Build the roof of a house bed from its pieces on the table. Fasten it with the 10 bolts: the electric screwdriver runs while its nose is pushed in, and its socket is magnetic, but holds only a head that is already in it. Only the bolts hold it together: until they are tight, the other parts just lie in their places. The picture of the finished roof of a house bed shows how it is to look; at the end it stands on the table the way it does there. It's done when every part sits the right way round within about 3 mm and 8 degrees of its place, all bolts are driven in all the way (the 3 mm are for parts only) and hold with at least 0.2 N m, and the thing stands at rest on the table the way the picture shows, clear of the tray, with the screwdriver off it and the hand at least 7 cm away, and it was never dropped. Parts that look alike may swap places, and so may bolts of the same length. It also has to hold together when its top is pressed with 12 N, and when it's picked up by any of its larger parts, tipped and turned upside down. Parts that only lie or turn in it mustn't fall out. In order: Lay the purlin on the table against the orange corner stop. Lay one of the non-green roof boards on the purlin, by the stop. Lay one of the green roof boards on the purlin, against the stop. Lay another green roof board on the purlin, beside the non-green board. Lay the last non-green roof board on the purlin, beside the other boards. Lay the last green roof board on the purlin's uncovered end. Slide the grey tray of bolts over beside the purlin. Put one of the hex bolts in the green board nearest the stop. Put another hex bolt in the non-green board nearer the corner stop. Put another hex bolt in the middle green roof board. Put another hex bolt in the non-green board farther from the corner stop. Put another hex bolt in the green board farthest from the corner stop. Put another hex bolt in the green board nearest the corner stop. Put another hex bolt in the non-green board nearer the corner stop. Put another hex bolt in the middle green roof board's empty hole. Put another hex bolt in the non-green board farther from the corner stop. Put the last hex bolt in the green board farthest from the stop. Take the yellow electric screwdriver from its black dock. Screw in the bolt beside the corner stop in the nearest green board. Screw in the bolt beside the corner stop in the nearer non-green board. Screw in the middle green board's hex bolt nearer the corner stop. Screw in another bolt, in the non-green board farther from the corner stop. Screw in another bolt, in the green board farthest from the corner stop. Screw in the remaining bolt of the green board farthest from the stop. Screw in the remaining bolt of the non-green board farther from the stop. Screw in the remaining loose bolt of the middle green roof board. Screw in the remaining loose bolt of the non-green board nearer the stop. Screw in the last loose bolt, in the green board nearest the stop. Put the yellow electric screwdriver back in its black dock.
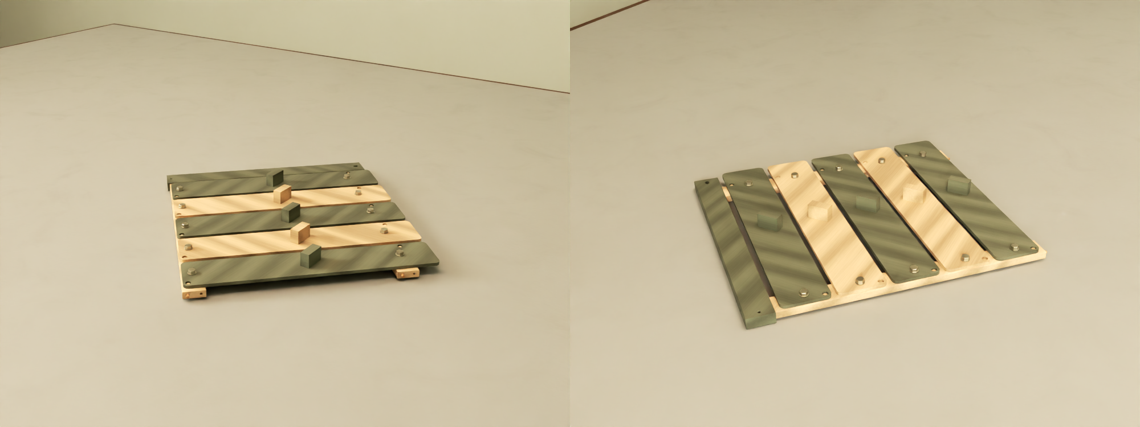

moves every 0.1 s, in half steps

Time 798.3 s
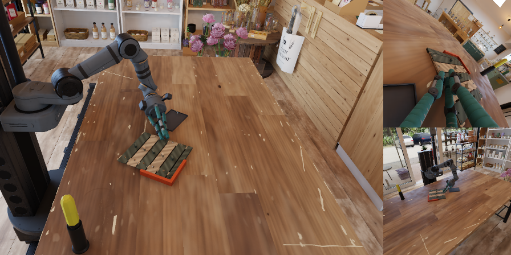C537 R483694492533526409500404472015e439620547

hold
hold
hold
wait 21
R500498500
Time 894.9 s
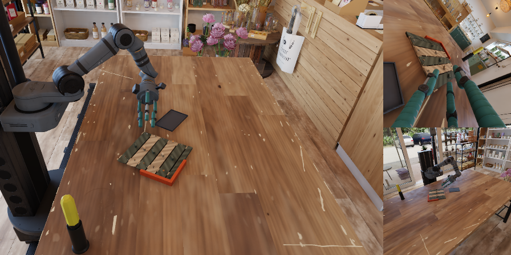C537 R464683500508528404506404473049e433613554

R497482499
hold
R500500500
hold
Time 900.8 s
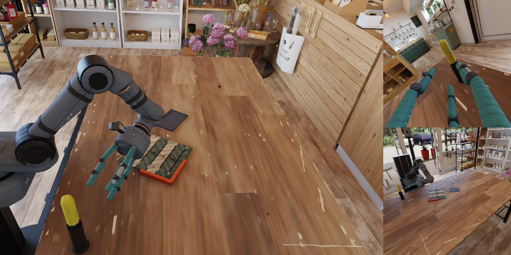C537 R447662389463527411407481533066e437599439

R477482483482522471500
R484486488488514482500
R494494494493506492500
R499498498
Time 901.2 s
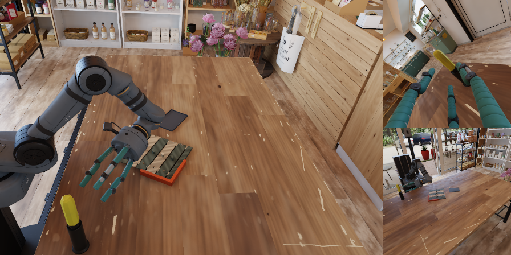C537 R443659386457525413410500544066e437598435

R500500500
R500500500500500500500
hold
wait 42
R494502489
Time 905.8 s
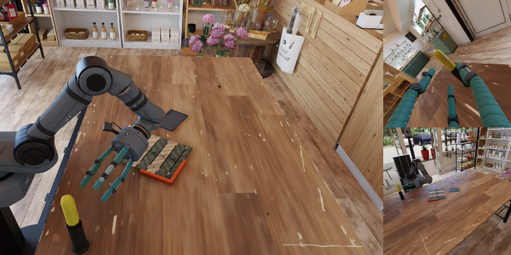C537 R443659386457524413410500544066e437598435

R488504474
R480504456
R472504440
R470504441
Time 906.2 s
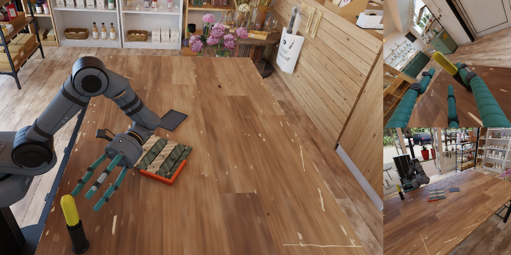C537 R439660376457524413410500544066e436596429

R476504452
R483504461
R485504465
R485504469
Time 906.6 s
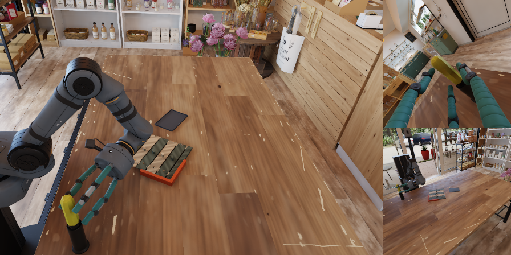C537 R434661367457524413410500544066e434594423

R488504474
R494502485
R497500495
hold
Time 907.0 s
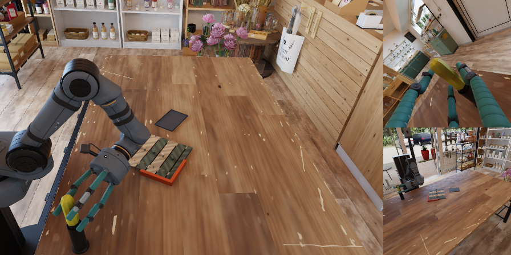C537 R433662363457524413410500544066e434594420

R500500500500500500464
hold
hold
hold
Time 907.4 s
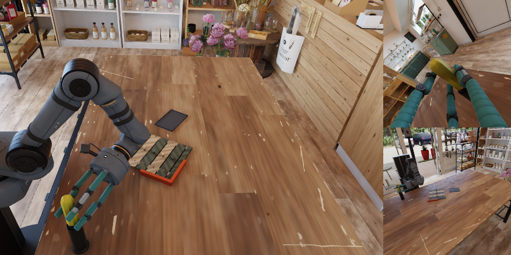C537 R432662363457524413411500545048e434594420

hold
hold
hold
hold
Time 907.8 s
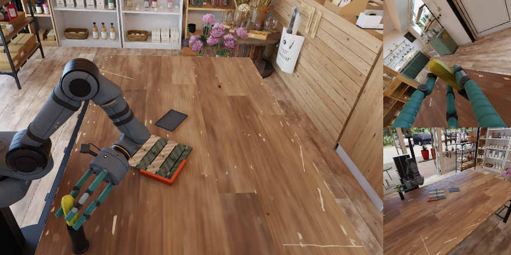C537 R432662363457524413411499545046e434594420

R502500499499500498500
hold
hold
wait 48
R504496500
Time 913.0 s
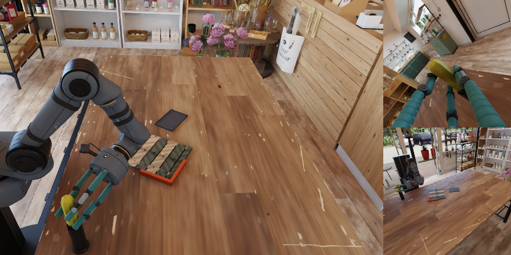C537 R432662363456524413411499545045e434594420

R504482500
R503468501
R500454500
R498442501
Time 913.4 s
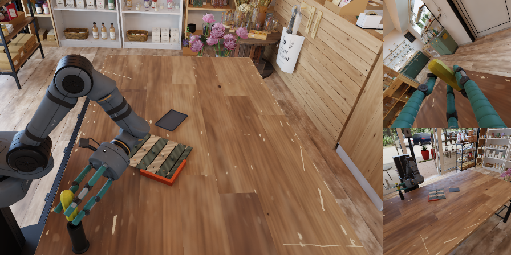C537 R433655363457525413410500544045e429590420

R498430501
R496420502
R496414505
R499418507496498502500
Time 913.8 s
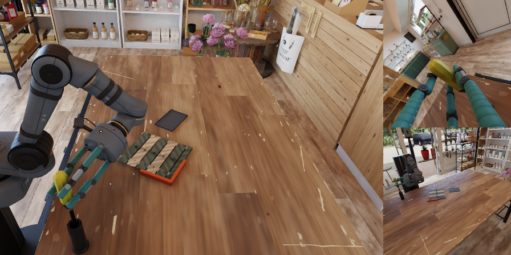C537 R432638364457526414410500544045e418584418

R507432517498496501500
R519450531503490501500
R539472554509482500500e484496525
R554492573512474498500
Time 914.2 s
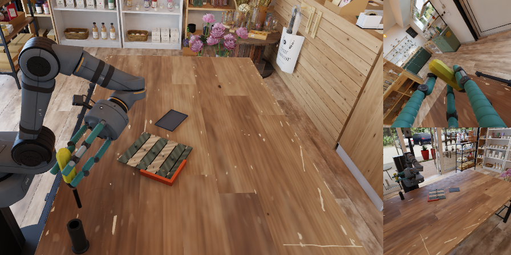C537 R437627371465530412407499537045e411581422

R560510576512470498500
R563522577511468496500
R561526578510468497500
R558524577510468497500
